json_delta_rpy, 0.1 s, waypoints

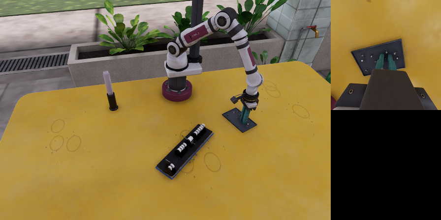R 299 270 15, -1 0 -100, 100 2 -1, 11. Camera 1053 -237 860, -73 11 -68, 18 98 -2

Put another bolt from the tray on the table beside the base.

{"arm": {"position": {"x": 0.0, "y": 0.2, "z": -0.1}, "rotation": {"roll": -0.2, "pitch": 0.0, "yaw": -0.1}, "grip": 0.05}}
